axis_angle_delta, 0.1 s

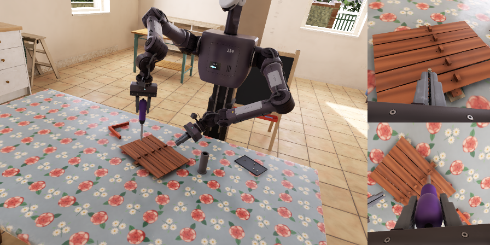R 598 -216 291, 0 0 -100, 47 -88 0, 35. L 449 -86 81, 57 -57 -59, -71 -71 0, 2. Base. Camera 1495 277 781, -84 -28 -46, -37 92 12

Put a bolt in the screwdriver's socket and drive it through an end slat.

right position: 0.0 0.0 0.1; gripper: 0.0
left position: 3.9 -3.1 0.3; rotation: -0.66 -0.75 0.00 10.2; gripper: 0.0
base: 0.0 0.0 0.0
